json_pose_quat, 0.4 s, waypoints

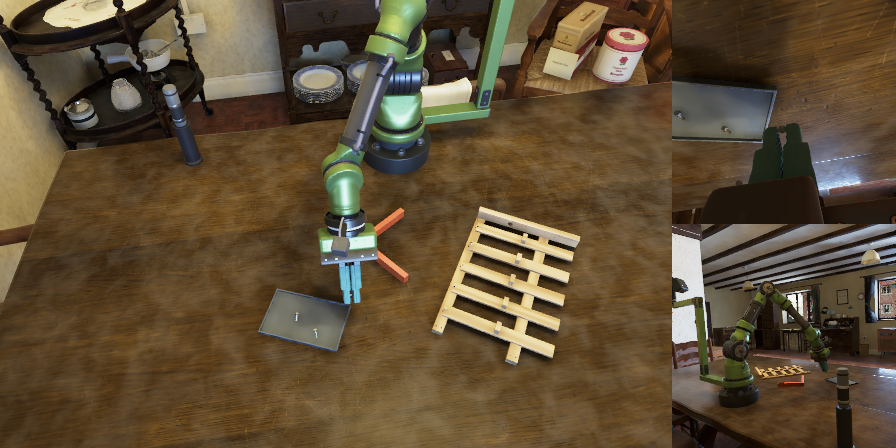R 439 -180 820, 45 -2 -89, 4 100 0, 6. Camera 884 -242 1508, -66 6 -74, 14 99 -4
{"arm": {"position": [0.439, -0.180, 0.820], "rotation": [0.233, 0.018, 0.972, -0.005], "gripper": 0.006}}

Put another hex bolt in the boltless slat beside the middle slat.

{"arm": {"position": [0.435, -0.094, 0.825], "rotation": [0.053, 0.149, 0.987, -0.008], "gripper": 0.000}}
